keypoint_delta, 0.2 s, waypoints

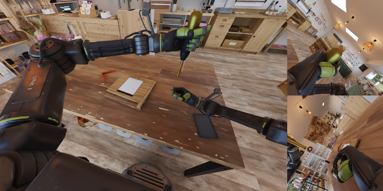R 151 380 369, -97 -15 -19, -20 5 98, 0, tips 18 39 106, 20 51 108, 7 45 63, -10 43 56, -22 42 51. L 198 94 326, 69 -7 -72, -70 15 -70, 0, tips 36 -63 102, 19 -35 72, 5 -34 71, -9 -29 67, -21 -28 66. Base. Head 17 47. Camera 543, 0 73 68, 100 0 0

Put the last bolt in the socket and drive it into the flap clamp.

R498494509504492489503490489t501504498i500497498m500500501r500500500l500500500 L500498500496503497502502503t498497499i501492483m499489484r498486487l499489481 B500500500 E500500
